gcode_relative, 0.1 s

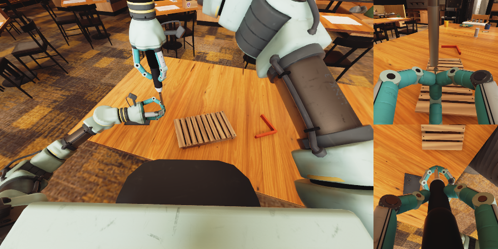R 477 118 359, -2 2 -100, -96 26 3, 22, tips 0 -17 146, 23 9 146, -13 9 146. L 474 107 192, 31 -95 -10, -81 -31 50, 0, tips 0 7 133, 7 -4 133, -7 -4 133. Base. Camera 99 4 599, 58 1 -81, 2 -100 0

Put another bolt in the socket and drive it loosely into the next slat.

T1 G91 G1 X0.0 Y0.0 Z0.0 A0.0 B0.0 C0.0 S7.0
T2 G91 G1 X0.0 Y2.2 Z2.5
